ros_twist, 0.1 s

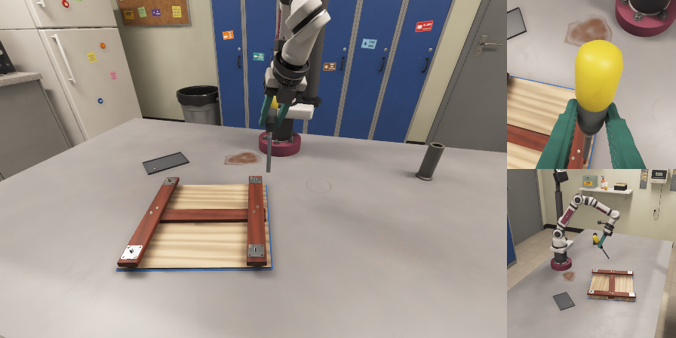R 317 32 225, -36 -33 -87, -41 90 -17, 29. Camera 867 158 434, -81 -26 -52, -29 96 -2

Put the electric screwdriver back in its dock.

twist: {linear: {x: -0.074, y: 0.231, z: 0.029}, angular: {x: 0.35, y: -0.05, z: -0.42}}
gripper: {position: 0.000}
